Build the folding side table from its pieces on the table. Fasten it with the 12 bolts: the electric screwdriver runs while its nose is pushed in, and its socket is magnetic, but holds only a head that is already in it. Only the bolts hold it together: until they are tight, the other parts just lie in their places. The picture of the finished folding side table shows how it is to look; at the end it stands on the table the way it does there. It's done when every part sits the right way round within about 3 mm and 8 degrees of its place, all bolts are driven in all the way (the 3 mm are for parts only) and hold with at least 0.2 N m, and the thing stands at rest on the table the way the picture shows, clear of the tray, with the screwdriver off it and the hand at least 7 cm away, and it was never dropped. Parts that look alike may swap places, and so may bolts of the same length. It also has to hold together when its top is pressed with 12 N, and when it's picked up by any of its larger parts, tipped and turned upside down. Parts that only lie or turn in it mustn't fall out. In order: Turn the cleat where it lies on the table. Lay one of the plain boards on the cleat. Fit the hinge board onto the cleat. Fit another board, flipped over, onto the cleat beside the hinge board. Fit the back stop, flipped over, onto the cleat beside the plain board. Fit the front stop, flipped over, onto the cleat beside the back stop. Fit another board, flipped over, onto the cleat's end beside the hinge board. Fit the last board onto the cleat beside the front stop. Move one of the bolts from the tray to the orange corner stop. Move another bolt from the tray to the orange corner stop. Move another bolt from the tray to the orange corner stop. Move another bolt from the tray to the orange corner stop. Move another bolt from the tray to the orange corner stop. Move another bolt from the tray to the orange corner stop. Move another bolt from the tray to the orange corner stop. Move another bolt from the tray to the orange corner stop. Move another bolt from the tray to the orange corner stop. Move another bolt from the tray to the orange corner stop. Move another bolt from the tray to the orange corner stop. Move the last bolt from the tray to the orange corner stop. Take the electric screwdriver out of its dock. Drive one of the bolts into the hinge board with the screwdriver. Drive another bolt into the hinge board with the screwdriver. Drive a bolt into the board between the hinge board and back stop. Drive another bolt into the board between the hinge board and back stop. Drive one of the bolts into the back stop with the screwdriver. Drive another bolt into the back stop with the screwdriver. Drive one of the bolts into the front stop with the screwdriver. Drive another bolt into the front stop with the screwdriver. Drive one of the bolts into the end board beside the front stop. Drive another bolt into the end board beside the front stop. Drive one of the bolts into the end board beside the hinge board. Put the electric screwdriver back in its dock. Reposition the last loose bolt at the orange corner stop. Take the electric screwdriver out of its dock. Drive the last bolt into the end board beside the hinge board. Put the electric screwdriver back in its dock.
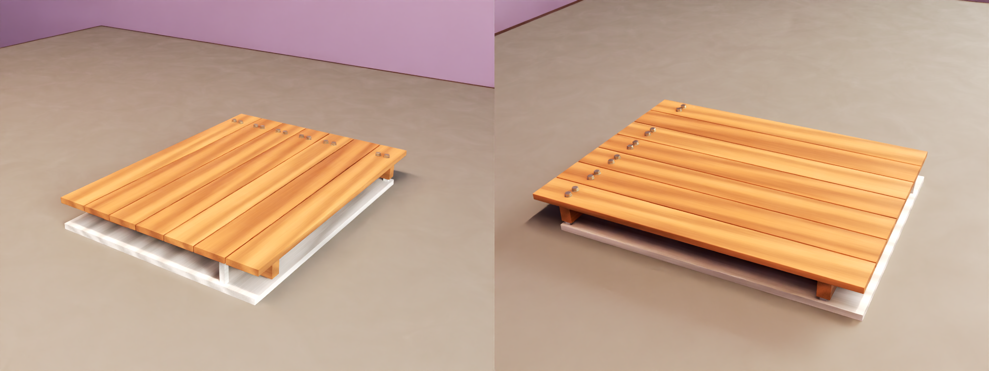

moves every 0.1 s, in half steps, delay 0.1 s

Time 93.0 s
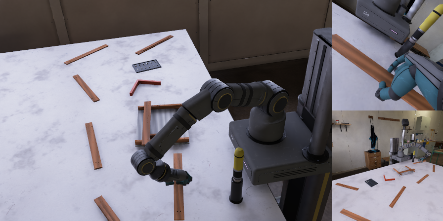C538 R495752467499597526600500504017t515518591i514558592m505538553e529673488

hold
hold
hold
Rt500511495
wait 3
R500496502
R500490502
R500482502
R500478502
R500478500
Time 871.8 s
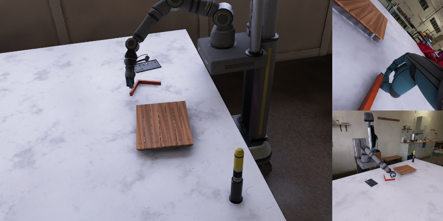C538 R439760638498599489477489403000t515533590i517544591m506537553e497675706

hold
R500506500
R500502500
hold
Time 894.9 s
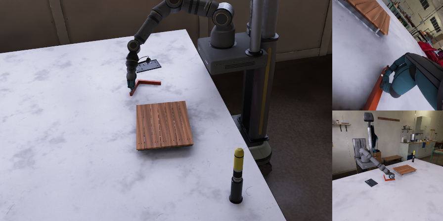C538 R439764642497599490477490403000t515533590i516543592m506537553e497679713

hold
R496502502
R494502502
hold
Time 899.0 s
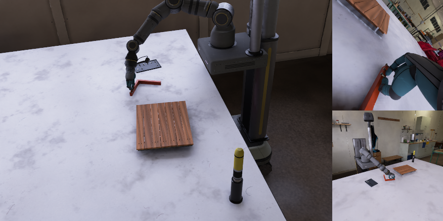C538 R438763643497599490477490403003t515527590i515549592m506537553e497679712

R510458503t500499500m500500505
R513450513498504498500t500502500i500501500m499500505
R513456537498514496500m499500505
R512466561498524494500m500499503
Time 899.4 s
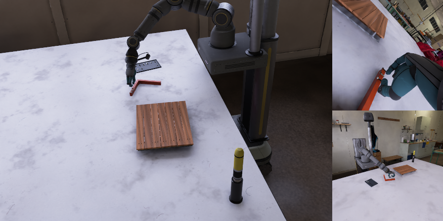C538 R439758643498599489476489404005t515526591i515552592m505537559e498676714

R512480587497534492500m500500502
R515490601499538490500
R516496611497542488500
R516498617497544488500
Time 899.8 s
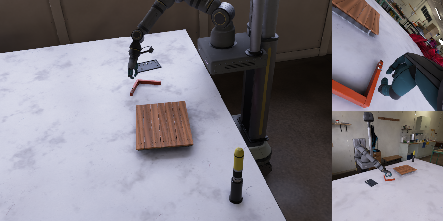C538 R442754656500599488459489409004t515527591i515552592m505536562e503669722

R514498621497546488500
R514498621497546488500
R514500621497546488500
R514502621497546488500
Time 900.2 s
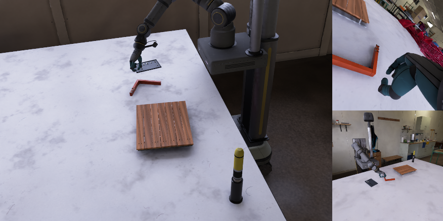C538 R444754676503599486435491424004t515527591i515552592m505537562e512663733

R512502621497548488500
R512502619497548488500
R512504619497548488500
R514506619497548488500
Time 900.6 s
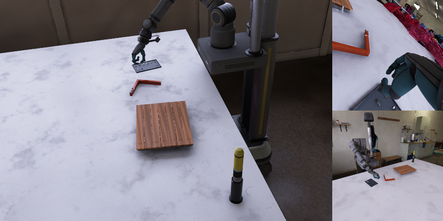C538 R446754692505598483420494441004t515527591i515552592m505537562e518660739

R512512611497544488500
R509516600497540490500
R507518572499530492500
R505518546
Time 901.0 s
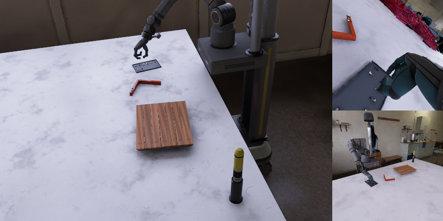C538 R448756709506598480408498461004t515527591i515552592m505537562e524658743

R501514522500510498500
hold
hold
hold
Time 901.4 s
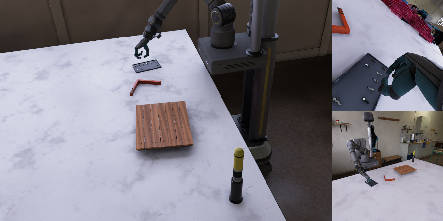C538 R448758713506598480406499467004t515527591i515552592m505537562e525659744

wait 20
R502506496
R501514492
R503526486
R505538480
R505542480
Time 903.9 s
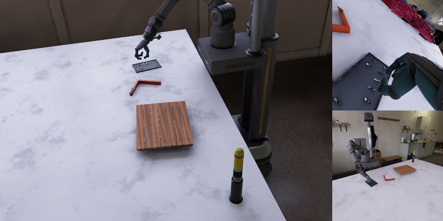C538 R449760712506598480406499467004t515527591i515552592m505537562e524660745

R505542484
R503534490
R502526496
hold
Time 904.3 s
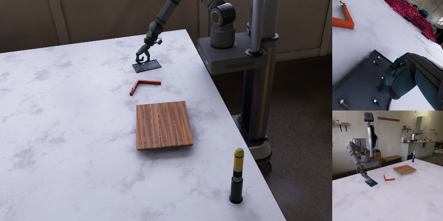C538 R449766710506598480406499467004t515527591i515552592m505537562e522665746

hold
hold
hold
hold
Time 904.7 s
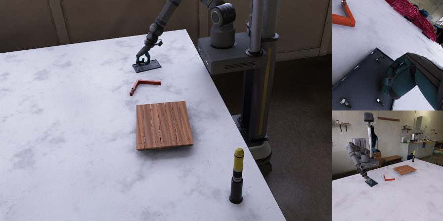C538 R450768709506598480406499467004t515527591i515552592m505537562e522666746

hold
hold
hold
Rt500499500
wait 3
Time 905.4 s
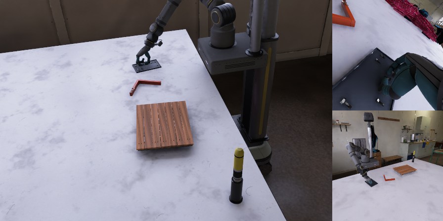C538 R450768709506598480406499467004t515527590i515552592m505537562e522666746

hold
Rt500501500i500498500
R500502500t500504500i501495500
hold
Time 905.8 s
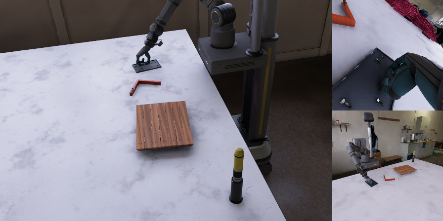C538 R450768709506598480406499467003t515527590i515551592m505537562e522666747

Rt499504500i500495500
Rt500503500i500495500
Rt500503500i500496500
Rt500503500i500497500
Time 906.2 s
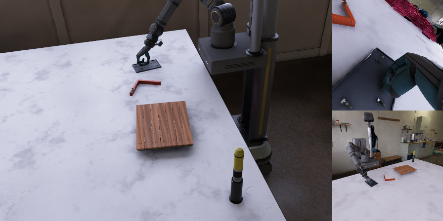C538 R450768709506598480406499467000t515532590i516544592m505537562e522666747

Rt500501500i500499500
Rt500500499i500498499
Rt500502498i501496497m500500498
Rm500500497
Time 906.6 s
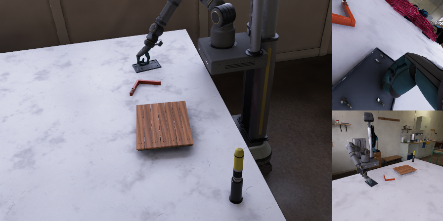C538 R450768709506598480406499467000t515533590i516544592m505537562e522666747

Rt501504498i501496498
Rm500500497
hold
Rt500504498m500500497
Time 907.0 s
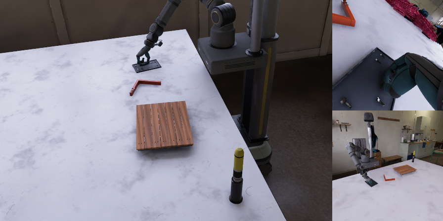C538 R450768709506598480406499467000t515532590i516543591m505537558e522666747

hold
Rm500500497
R500496500502500498500
R498490500m500500498
R500478500m500501498
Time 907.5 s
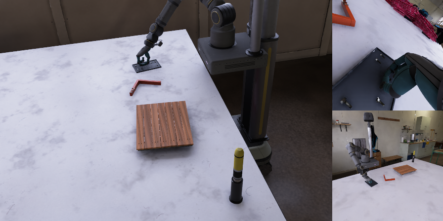C538 R450768709507598480406500467000t515532590i516543591m505537554e521666746

R500464500
R500456500
R500454500
R500466500
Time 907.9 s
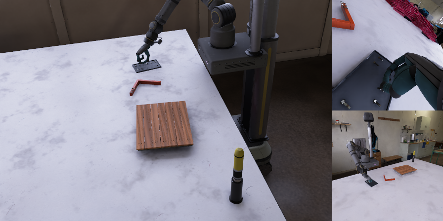C538 R450764709507598481406500467000t515532590i516543592m505538553e522662744

Rt501504498
hold
hold
hold
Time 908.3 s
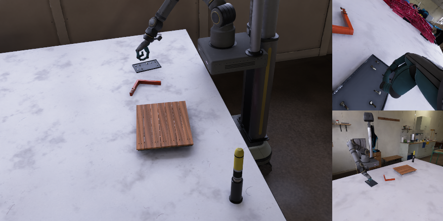C538 R450760709507598481406500467000t515532590i516543592m505538553e524659743

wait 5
R500498500
R498492500
R498484500
R498472500
R500462500e516478493
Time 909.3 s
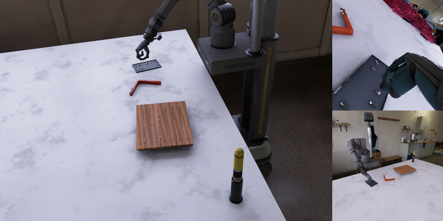C538 R450758710507598481406500467000t515532590i516543591m505538553e524658742

R500462500
R500468500
R498478500
hold
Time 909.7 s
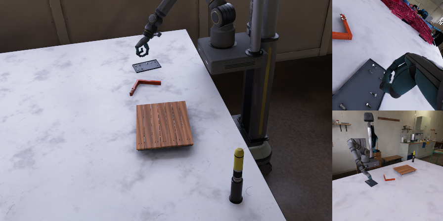C538 R450753710507598481406500467000t515532590i516543591m505538553e527655741

hold
hold
hold
R500500500
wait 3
B498502500
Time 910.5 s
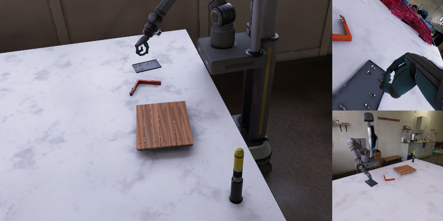C538 R450752710507598480406500467000t515532590i516543591m505538553e527654741

B489508500
B477516500
B465525500
B456532500
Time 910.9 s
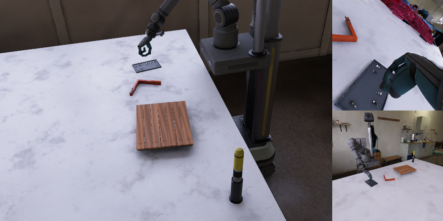C538 R458752706507598480406501467000t515532590i516543591m505538553e535654737

B450536500
B449537500
B453534500
B461529500
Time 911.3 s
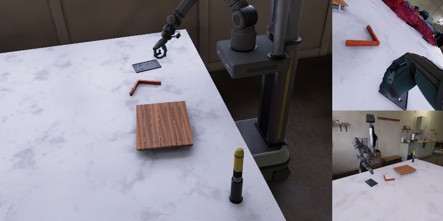C538 R478752696507598480406500467000t515532590i516543591m505538553e552654729

B471521500
B484512500
hold
hold
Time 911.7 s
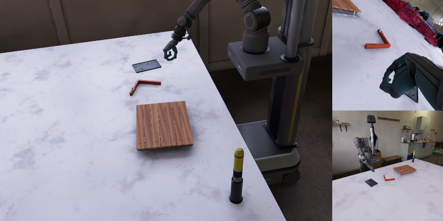C538 R489752690507598481406500467000t515532590i516543591m505538553e566654722

hold
hold
hold
hold
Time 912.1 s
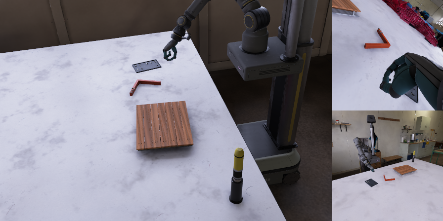C538 R489752691507598480406500467000t515532590i516543591m505538553e566654722

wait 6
Rt502504499
hold
hold
Rt501504498
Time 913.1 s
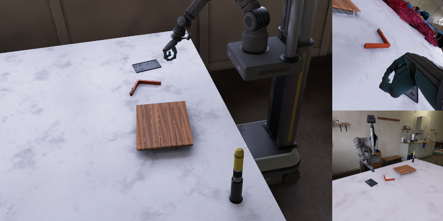C538 R489752691507598480406500467000t516533590i516543592m505538553e566654722

R498500498
R495500490498506498500
R488500477496512496500
R477498455491524491500
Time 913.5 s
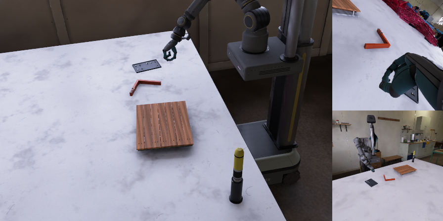C538 R488752690507598480405501468000t516533590i516543592m505538553e566654722

R468498436487534487500
R458498419485546485500
R456500407483552487500
R453500401483556489500
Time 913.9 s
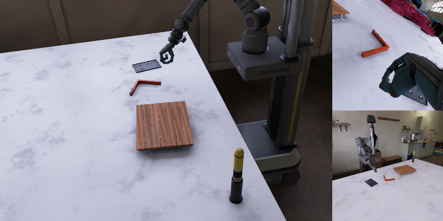C538 R484752680510596472401506485000t516533590i516543592m505538553e560653715

R453502403483556493500
R458504415488550495500
R467508430490542499500t500504498
R479510451494528500500
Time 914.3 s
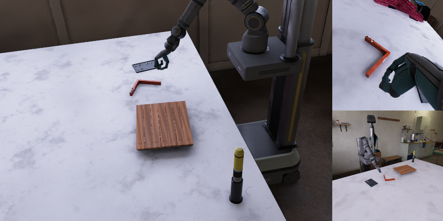C538 R476753664504592461402511516000t516533590i516543592m505538553e552651696

R488510471496518500500
R495510486
hold
hold
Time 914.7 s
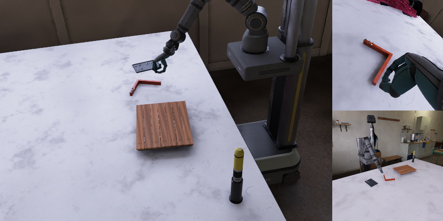C538 R474754660500591460403511523000t516533590i516543592m505538553e550651692

hold
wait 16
R498504498
R495512492
R493524486
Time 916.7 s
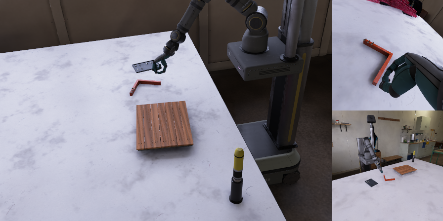C538 R474755660501591460403511523000t516533590i516543592m505538553e550652692

R491536483
R491538485
R495538486
R497528492
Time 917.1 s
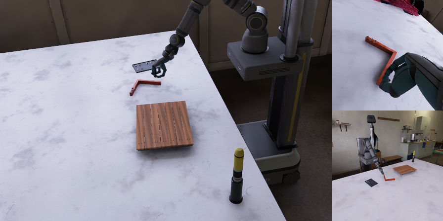C538 R473760658501591460403511523000t516533590i516543592m505538553e546656692

R498520496
hold
hold
R500502500
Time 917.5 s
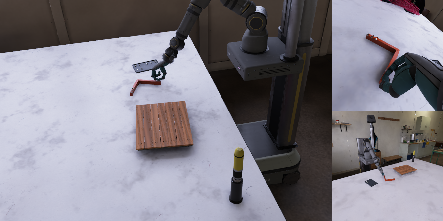C538 R472763657501591460403511523000t516533590i516543592m505538553e545658692

hold
R500500500
hold
R500498500500498500500
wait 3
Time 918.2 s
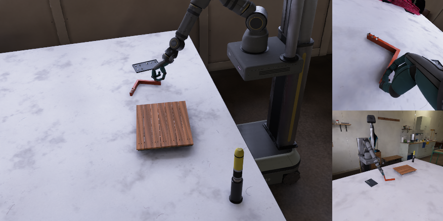C538 R473763657501591460403511522000t516533590i516543592m505538553e545658692

R500500502
R500502502
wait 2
R498502500t499504497
hold
